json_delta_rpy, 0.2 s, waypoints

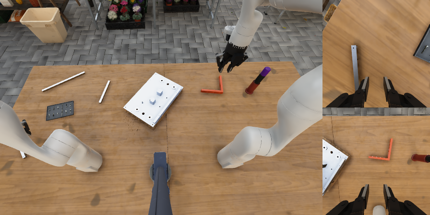R 410 -310 267, 0 0 -100, 0 -100 0, 32. L 187 680 58, 0 0 -100, 60 -80 0, 32. Camera -94 -2 808, 49 -1 -87, -2 -100 0

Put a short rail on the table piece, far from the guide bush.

{"left": {"position": {"x": -3.6, "y": 18.1, "z": -2.0}, "rotation": {"roll": 0.0, "pitch": 0.0, "yaw": 0.5}}}
